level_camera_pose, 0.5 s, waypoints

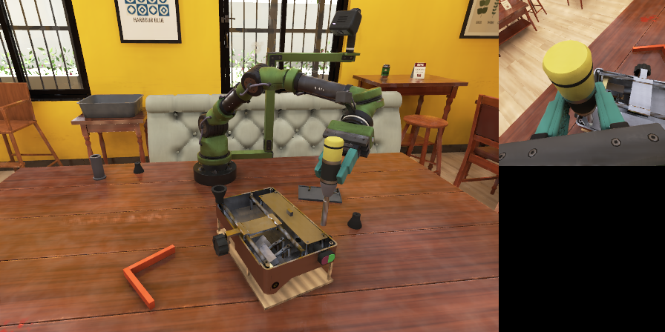R 170 267 554, -51 56 -66, -79 1 61, 37. Camera 535, 0 42 91, 100 -1 0
R543567389449556434421501561037

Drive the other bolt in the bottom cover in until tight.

R542573392449556434421500561027
